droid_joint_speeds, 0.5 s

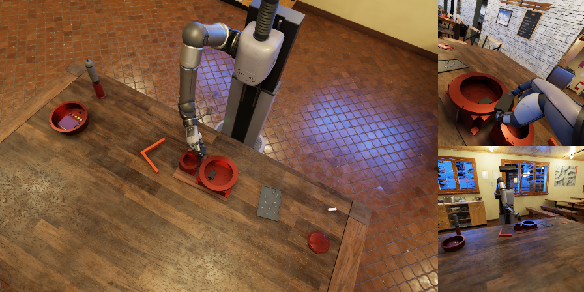R joints 129 2 3 118 -52 46 41, 475 -19 126, 2 50 -87, 91 35 22, 20, tips 14 18 104, 13 62 105, 5 38 53, -9 36 47. Torso joints 767. Base. Camera 1025 240 1168, -50 -17 -85, -47 88 10

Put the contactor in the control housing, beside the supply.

[-0.17, -0.16, 0.45, -0.32, 0.55, -0.32, 0.35, 0.94, 0.000, 0.000, 0.000, 0.000, 0.000, 0.000, 0.000, 0.000, 0.000, 0.000, 0.000, 0.000, 0.000, 0.000, 0.000, 0.000]
